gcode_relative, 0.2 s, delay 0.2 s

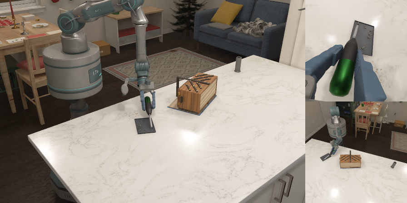R 536 -128 812, 31 -59 -75, -89 -46 0, 36. Base. Camera 1124 -1556 1674, -31 83 -47, 94 35 -1

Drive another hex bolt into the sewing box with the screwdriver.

G91 G1 X3.1 Y-5.4 Z-0.2 A0.0 B0.0 C0.0 S0.0
